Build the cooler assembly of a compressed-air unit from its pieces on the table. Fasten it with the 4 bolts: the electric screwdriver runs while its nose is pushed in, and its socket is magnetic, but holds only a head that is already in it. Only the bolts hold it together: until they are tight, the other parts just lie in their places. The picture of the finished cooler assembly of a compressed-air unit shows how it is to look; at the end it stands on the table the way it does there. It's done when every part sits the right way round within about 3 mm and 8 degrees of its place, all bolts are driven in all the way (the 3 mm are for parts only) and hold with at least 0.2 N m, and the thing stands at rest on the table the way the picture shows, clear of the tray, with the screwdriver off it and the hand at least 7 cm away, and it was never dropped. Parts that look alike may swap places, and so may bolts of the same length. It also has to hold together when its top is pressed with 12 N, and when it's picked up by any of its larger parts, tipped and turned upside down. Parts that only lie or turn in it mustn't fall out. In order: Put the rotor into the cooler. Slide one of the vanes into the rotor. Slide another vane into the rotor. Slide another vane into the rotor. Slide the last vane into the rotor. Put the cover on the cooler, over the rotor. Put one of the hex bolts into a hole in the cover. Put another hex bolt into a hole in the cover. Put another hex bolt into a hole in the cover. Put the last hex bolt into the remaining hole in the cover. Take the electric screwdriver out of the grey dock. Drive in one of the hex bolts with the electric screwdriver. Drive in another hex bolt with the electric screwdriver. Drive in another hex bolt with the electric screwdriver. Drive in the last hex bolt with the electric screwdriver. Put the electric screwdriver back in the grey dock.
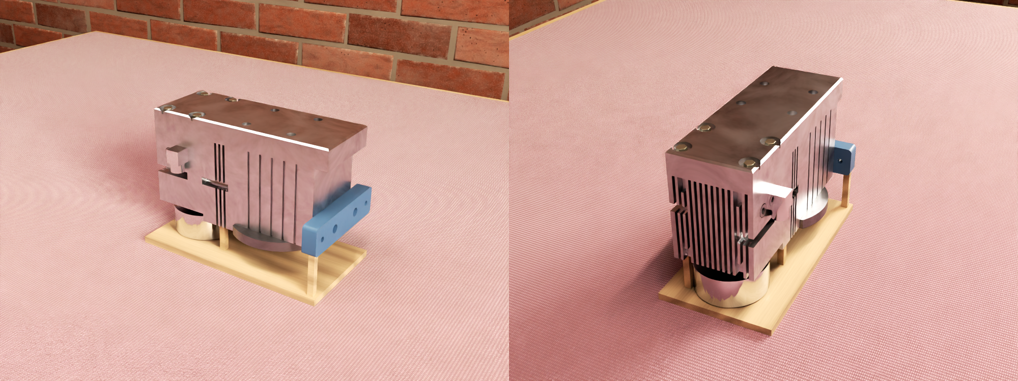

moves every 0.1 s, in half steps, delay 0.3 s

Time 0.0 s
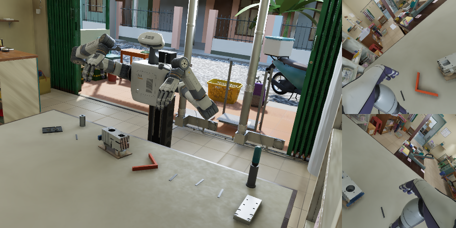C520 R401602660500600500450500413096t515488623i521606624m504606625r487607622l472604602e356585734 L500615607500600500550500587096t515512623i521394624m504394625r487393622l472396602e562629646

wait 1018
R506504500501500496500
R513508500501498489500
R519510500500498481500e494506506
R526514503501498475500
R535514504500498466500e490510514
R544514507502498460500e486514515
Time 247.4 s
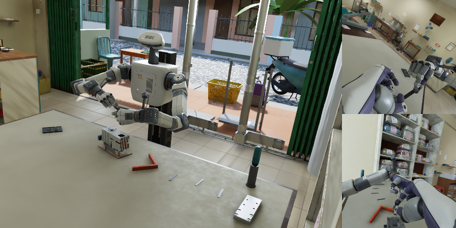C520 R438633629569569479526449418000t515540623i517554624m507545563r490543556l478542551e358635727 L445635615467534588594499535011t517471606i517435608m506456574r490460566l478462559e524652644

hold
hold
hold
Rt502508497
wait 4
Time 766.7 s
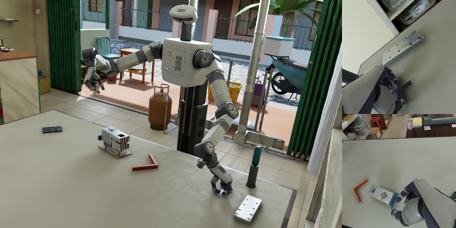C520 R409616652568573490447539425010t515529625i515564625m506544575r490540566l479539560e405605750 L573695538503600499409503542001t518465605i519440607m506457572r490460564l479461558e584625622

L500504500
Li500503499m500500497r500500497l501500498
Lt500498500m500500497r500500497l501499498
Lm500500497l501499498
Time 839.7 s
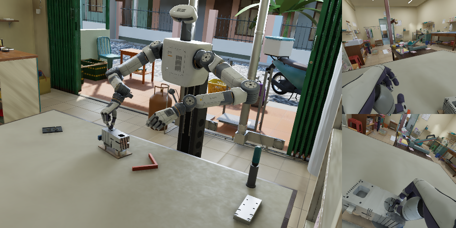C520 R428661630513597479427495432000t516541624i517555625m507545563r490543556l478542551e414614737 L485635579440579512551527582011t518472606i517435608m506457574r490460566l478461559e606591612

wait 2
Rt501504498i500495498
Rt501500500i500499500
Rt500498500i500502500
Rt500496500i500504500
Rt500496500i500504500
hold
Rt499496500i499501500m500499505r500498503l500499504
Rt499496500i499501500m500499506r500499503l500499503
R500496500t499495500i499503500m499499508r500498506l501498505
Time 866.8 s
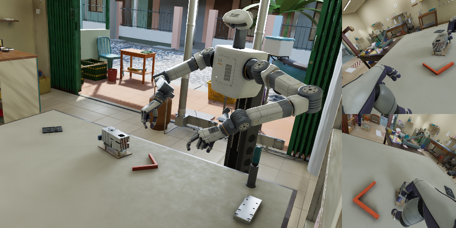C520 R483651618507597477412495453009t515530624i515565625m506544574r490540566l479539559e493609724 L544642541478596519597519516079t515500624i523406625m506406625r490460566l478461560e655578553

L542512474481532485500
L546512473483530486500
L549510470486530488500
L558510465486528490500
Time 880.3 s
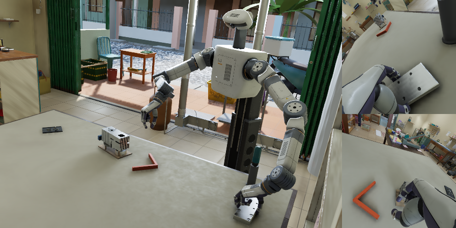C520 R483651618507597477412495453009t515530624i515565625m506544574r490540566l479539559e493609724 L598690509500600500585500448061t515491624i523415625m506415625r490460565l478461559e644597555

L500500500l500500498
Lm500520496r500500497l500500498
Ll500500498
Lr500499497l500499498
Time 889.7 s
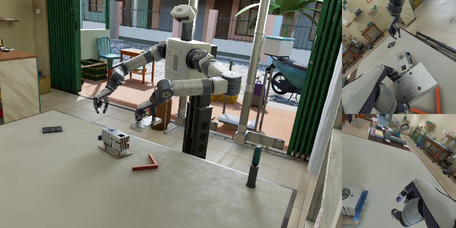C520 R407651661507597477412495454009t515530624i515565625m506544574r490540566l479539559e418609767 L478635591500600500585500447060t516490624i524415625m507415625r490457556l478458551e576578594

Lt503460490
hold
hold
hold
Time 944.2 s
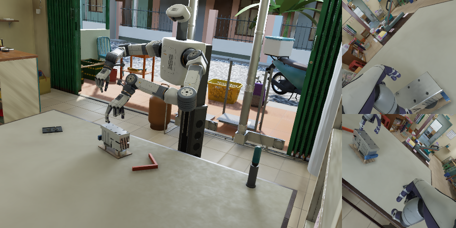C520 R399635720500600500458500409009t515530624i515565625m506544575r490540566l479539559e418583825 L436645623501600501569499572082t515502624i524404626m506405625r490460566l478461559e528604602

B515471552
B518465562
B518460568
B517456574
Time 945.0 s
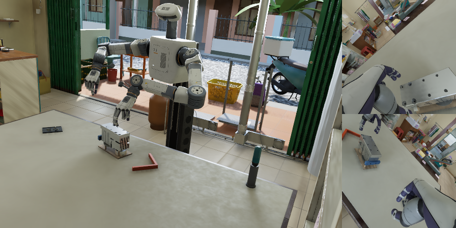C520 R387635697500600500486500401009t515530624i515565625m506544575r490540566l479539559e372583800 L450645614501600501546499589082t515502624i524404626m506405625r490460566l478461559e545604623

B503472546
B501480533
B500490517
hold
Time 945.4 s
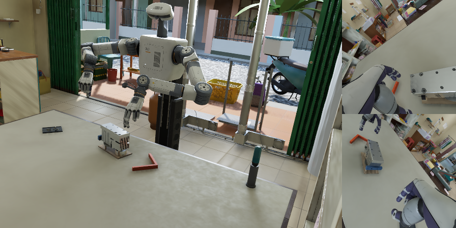C520 R383636684500600500504500400009t515530624i515565625m506544575r490540566l479539559e351583784 L461645614501600501529499596082t515502624i524404626m506405625r490460566l478461559e553604639

hold
hold
hold
hold
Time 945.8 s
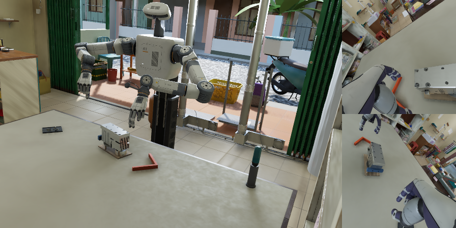C520 R384635681500600500509500400009t515530624i515565625m506544575r490540566l479539559e348582781 L464645615500600501524499597082t515502624i524404626m506405625r490460566l478461559e554604642

hold
hold
hold
hold
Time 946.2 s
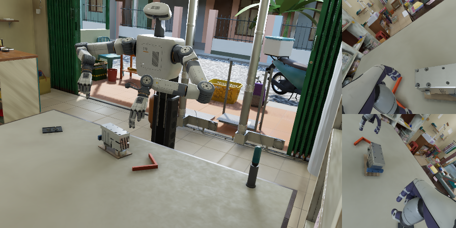C520 R384635681500600500509500400009t515530624i515565625m506544575r490540566l479539559e349582781 L464645615500600501525499597082t515502624i524404626m506405625r490460566l478461559e554604642

hold
hold
hold
hold
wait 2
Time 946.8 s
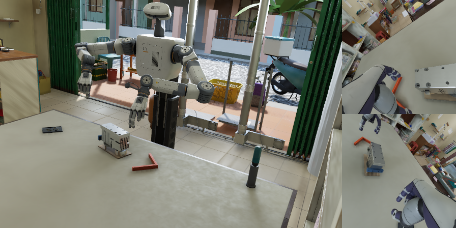C520 R384635681500600500509500400009t515530624i515565625m506544575r490540566l479539559e348582781 L464645615500600501525499597082t515502624i524404626m506405625r490460566l478461559e554604642

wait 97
Lt500498500i500499499m500502500
R498500501500502500500t499503500i500497500 Lt500487500i500510499m500512500
R494502500500506500500 Lm500512500
R487506498500514500500t500503500i501497500 Lt500488500i500512500m500512500
R480510496500522500500t500503500i500496500 Lt500489500i500513500m500512500
R471512494500530500500t500503500 Lt500490500i500513500m500512500
R465514494500534500500t500503500i500496500 Lt500491500i500512500m500512500
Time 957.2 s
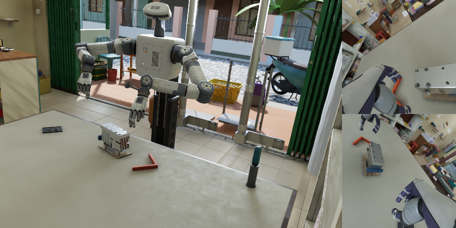C520 R383636681500600500507500400006t515532624i515563625m506544575r490540566l479539559e349583781 L464645615500600501525499597063t515492624i524412625m506415625r490460566l478461559e554604642

R463514495500536500500t500503500i500496500 Lt500491500i500512500m500512500
R463512497500538500500t500503500i500496500 Lt500491500i500510500m500505500
R465512494501538502500t500503500i500496500 Lt500491500i500505500m500505500
R464512492501538502500t500503500i501496500 Lt500496500i500503500
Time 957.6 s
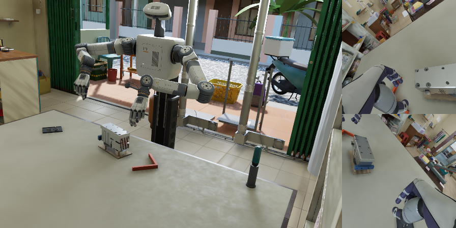C520 R377638680501600500484500401000t515536624i516558625m506544575r490540566l479539559e349584781 L464645615500600501525499597034t515479624i524429625m506431625r490460566l478461559e554604642

R464514490500538500500t500503500i501496500 Lt500501500i500501500m500501500
R460516493500538500500 Lt500496499i499503499m500502499r500500499
R461516495501538502500t500503499i500496499m500500499r500500499 Lt500491498i499505499m500504499r500500497l501500498
R461514497501538502500t501508498i501491497m500500497r500500497l500501498 Lt501489497i499505499m500505498
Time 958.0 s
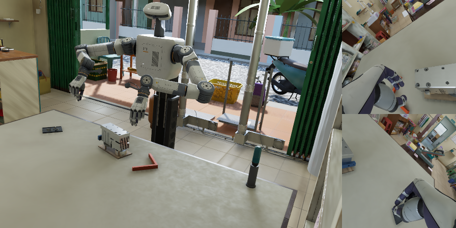C520 R370640679500600500461500408000t515539624i516554625m506544575r490540566l479539559e349586779 L464645615500600501525499597018t515470624i524437625m506437625r490460566l478461559e554604642

R463514495500538500500t501511496i502488495l501500497 Lr500500497l501499497
R462514493500538500500t501511496m500500497r500500497l501501497e501508477 Lt499506502i501496501m500497501r500500502l500500502
R462512493501538502500t501511496m500500497r500500497l501501498 Lr500500502l500500502
R464510492501538502500m500500497r500500497l500500498 Lt499507502
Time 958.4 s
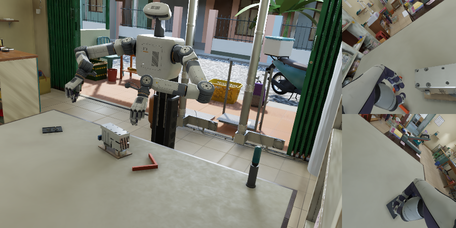C520 R362643678500600500438500422000t515540624i517551625m506544573r490540565l479539559e349589776 L464645615501600501525499597007t516463623i523442624m506441624r490460564l479461557e554604642

R467506494500538500500m500500497r500500497l500500498 Lr500500501l500500501
R471504494500538500500m500500497r500500497l500500498 Lr500500501
R472500496501538502500m500500497r500501497l500501498
R475500495501538502500m500500497l500501498
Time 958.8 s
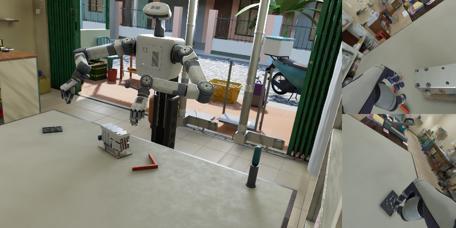C520 R354646676500600500417500445000t515541624i517551625m506544569r490540561l479540555e350592769 L464645615501600501525499597015t515468624i524438625m506438625r490460565l479461559e554604642

R475500495500538500500m500500497r500501498l500501498
R475502495500538500500r500501498
R474500496500538500500m500501498r500501499l500501499e505502467
R474500496500538500500r500501499
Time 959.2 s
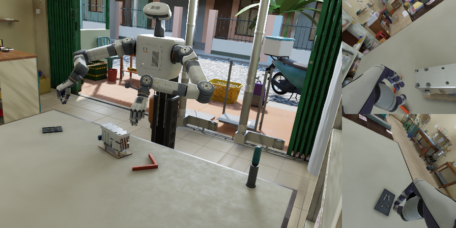C520 R348646675500600500406500466000t515541624i517551625m506544566r490541558l479541552e351594765 L464645615501600501525499597016t515469624i524438625m506438625r490460566l479461559e554604642

R474498496500538500500r500502499
R474500497501538502500
R474498496501538502500
R474500496500538500500
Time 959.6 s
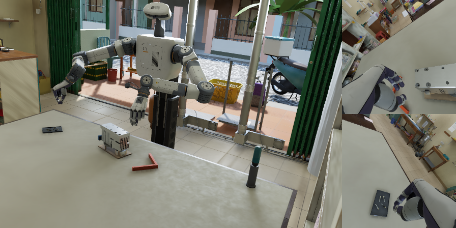C520 R343646674500600500400500493000t515541624i517551625m506545563r490542556l479542551e352595758 L464645615501600501525499597016t515469624i524438625m506438625r490460566l479461559e554604642

R474500496500538500500
R474500496500538500500
R474500496500538500500
R474502496500538500500
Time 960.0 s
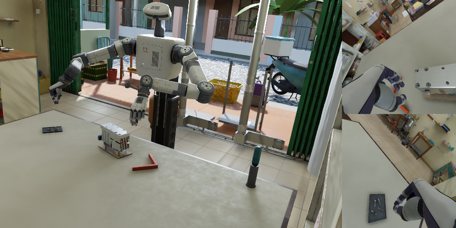C520 R338646674500600500402500520000t515541624i517551625m506545563r490543556l478542551e354597752 L464645615501600501525499597016t515469624i524438625m506438625r490460566l479461559e554604642

R474510496502534501500
R475522495502530501500
R479542494500524500500e515508473
R484564495498516501500
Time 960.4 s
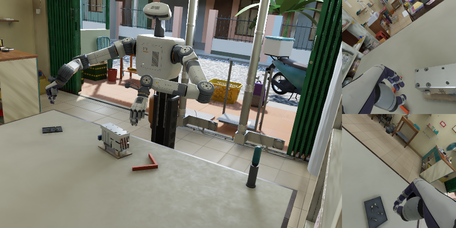C520 R332647673500600500413500549000t515541624i517551625m506545563r490543556l478542551e358598742 L464645615501600501525499597016t515469624i524438625m506438625r490460566l479461559e554604642

R484584496
R484598496
R485598498500500500500
R488586495
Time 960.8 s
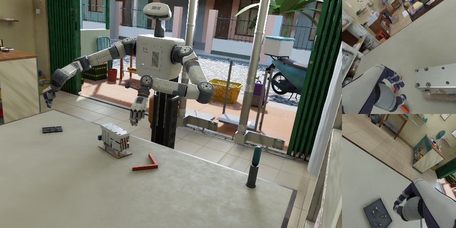C520 R328655672500600500421500561000t515541624i517551625m506545563r490543556l478542551e360600738 L464646615501600501525499597016t515469624i524438625m506438625r490460566l479461559e554604642

R491568497
R493546498
R496526501
R499510502
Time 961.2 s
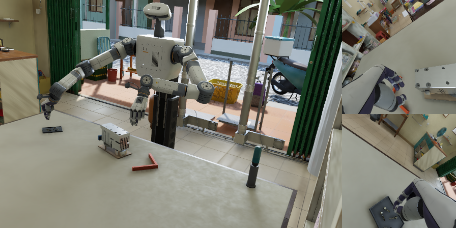C520 R325676671501600500421500562000t515541624i517551625m506545563r490543556l478542551e367608732 L464645615501600501525499597016t515469624i524438625m506438625r490460566l479461559e554604642

hold
hold
hold
hold
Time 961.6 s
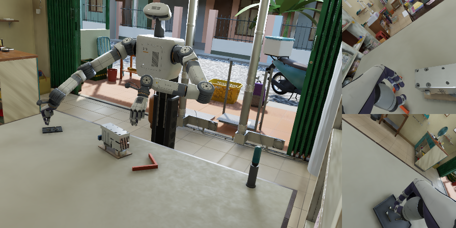C520 R324681671500600500421500562000t515541624i517551625m506545563r490543556l478542551e369609731 L464645615501600501525499597016t515469624i524438625m506438625r490460566l479461559e554604642

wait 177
Rt501506498i500496499
Rt500490502i498515503m500499503r500499501
Rt499468503i498532503m500499507r500497503l500499501
Rt499455501i498545500m500499508r500497507l500499503
Rt501459498i499540496m500500504r500499505l501498507
Rt501475496i501523495m500500502r500500503
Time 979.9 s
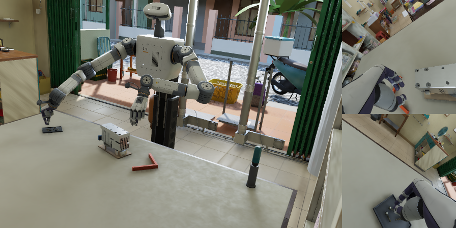C520 R324680671500600500421500562000t515537625i516559627m506544564r490543556l478542551e369609731 L464645615500600501525499597016t515469624i524438625m506438625r490460566l479461559e554604642

Rm500500504r500500502l500499502
Rr500500502l500500502
Ri500501500r500500502
Rr500500502l500500502
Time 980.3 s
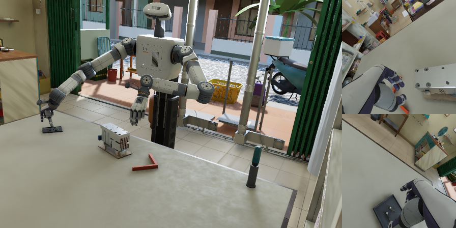C520 R324680671500600500421500562068t515490624i515604624m506544571r490540562l479540557e369609731 L464645615500600501525499597016t515469624i524438625m506438625r490460566l479461559e554604642

Rr500500502
Rl500499501
hold
hold
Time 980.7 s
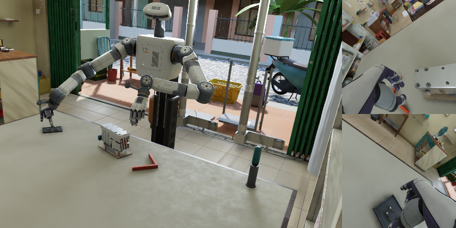C520 R324680671500600500421500562072t515488623i515606624m506544574r490540566l479539560e369609731 L464645615500600501525499597016t515469624i524438625m506438625r490460566l479461559e554604642

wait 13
Rt500510501i500490501 L494498502
R501500502498498501500t500511501i500489501e494494508 L484496503502498501500
R501502502495494504500t500513500i500487500 L466492506505494503500
R499504504491490505500t500510496i499486489 L445488511507492504500
R502506508489486504500t500511490i500485483 L423484513510488505500
R502504508487486504500t501512484i501489485 L408480514512486507500
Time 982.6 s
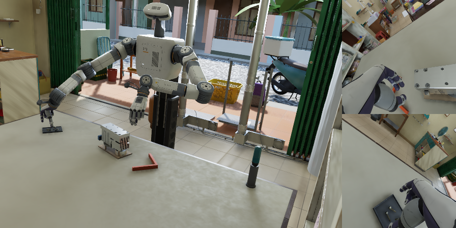C520 R324680671500600499421500561056t515498624i515595625m506544574r490540566l479539560e368608733 L462645615500600502524498597016t515469624i524438625m506438625r490460566l479461559e550605642

R504502505487486506500t501510486i502491493 L402478515514484506500
R504504505487486506500t501512492i502490499 L400476516514484506500e394494495
R504504505487484504500t501510497i502488500 L401474518515484508500
R502506506487484504500t501512499i500495500 L400472516513484509500
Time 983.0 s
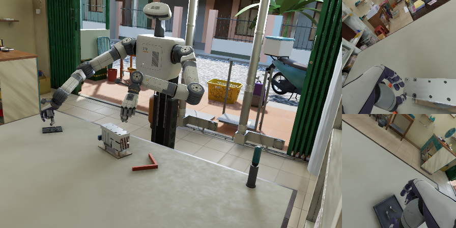C520 R324681672496599491415502553032t516514612i516577608m506544574r490540566l479539560e364610742 L446641618495599510515491598016t515469624i524438625m506438625r490460566l479461559e531607640

R500504506487486506500i500495500 L401474518515484508500
R502504506487486506500 L399474518514484506500
R501504504489488504500t499500500i500498499 L405476517512486507500
R501502502490490503500t500501498i502491496m500500498r500500499l500501498 L415480516511488507500
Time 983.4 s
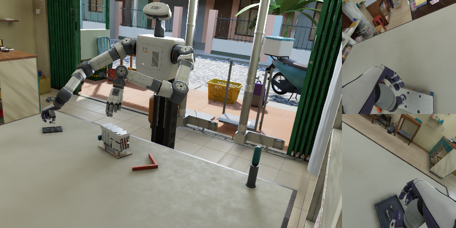C520 R325682672494598481410503543013t517527607i517566608m506544574r490540566l479539560e361610751 L425636622489597520504481598016t515469624i524438625m506438625r490460566l479461559e510605641

R502502501494494502500t501510495i503486493m500500497r500500497l501500497 L431484513508490506500
Rt502513494i503486493m500500497l501500497 L454488508506492505500e458478513
Rt500499502i498507503m500500502r500500502l500500501 L472492504
Ri498512506r500500502l500500502 L490496501502498501500
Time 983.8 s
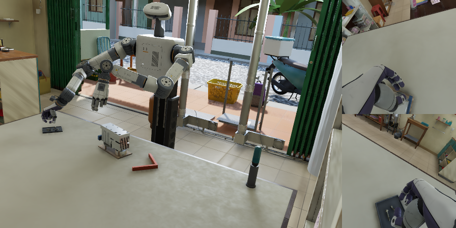C520 R325683673493596473407503536006t517531605i519559606m506544573r490540565l479539559e360611756 L406631626482594527496471596016t515469624i524438625m506438625r490460566l479461559e492601646

Ri497510505
Rr500500501l500500501
hold
hold
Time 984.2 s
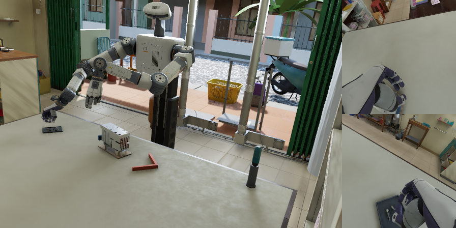C520 R325683673493596473406503535004t518533606i519561607m506544574r490540565l479539559e360610756 L401630627480594529494469595016t515469624i524438625m506438625r490460566l479461559e489599647

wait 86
R500502500t500501499i500499499
R500506500t501504499i501496499m500500498r500500498l500500499
R500514500t501506498i501494498m500500497r500500497l500500497
R500524500t501506498i501495498m500500497l501500497
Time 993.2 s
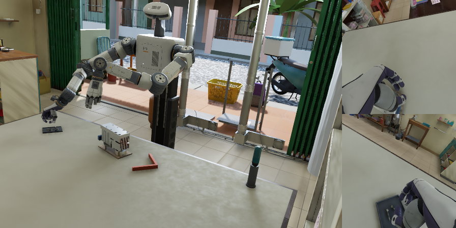C520 R325683673493596473407503535006t517532606i518563608m506544574r490540566l479539560e360610756 L401630627480594529494469595016t515469624i524438625m506438625r490460566l479461559e489599647

R498532501t500498501i500502501m500500502r500500502l500500501
R498534501t499496502i499503502m500500502r500500502l500500502
R500530500
R500524500m500500501l500500501
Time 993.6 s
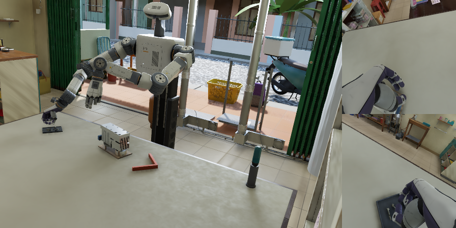C520 R325686673493596473407503535000t518538604i519557606m507544571r491540564l479539557e361612755 L401630627480594529494469595016t515469624i524438625m506438625r490460566l479461559e489599647

R500518500
R500512500
R502508499
hold
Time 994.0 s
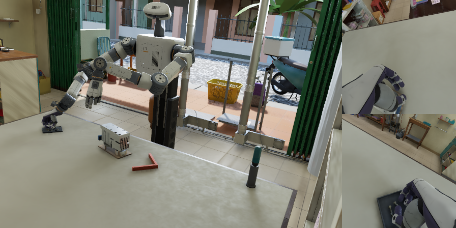C520 R325692673493596473406503535004t517533606i518560608m507544574r491540566l479539559e363614754 L401630627480594529494469595016t515469624i524438625m506438625r490460566l479461559e489599647

hold
hold
hold
hold
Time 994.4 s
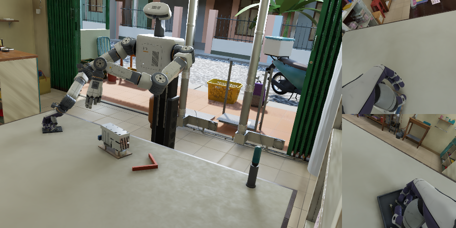C520 R325693673493596473406503535004t517533606i518560608m507544574r491540566l479539560e364615753 L401630627480594529494469595016t515469624i524438625m506438625r490460566l479461559e489599647

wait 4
R500502500
R500504500
R500506500
R500506500
hold
hold
Ri500501500
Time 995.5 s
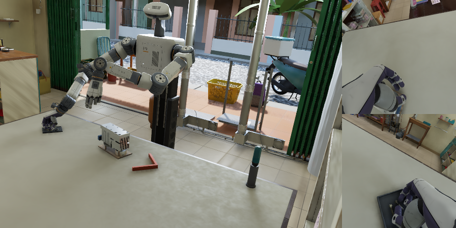C520 R325694673493596473407503535003t517533606i518560607m507544574r491540566l479539560e364615753 L401630627480594529494469595016t515469624i524438625m506438625r490460566l479461559e489599647

Ri500501501
Rt500501500i500500501
Ri500499500
Rt500504499i500497499m500500498r499500499l500500498
Rt501506498i501495498m500500497r500500497l501500497
R502504499t501505497m500500497r500500497
Rt500504498i500497499m500500497r500500497l501501497
R502502499i500498500m500500497r500500497
R500504500t500499501i500500501m500500497r500500497l500500498
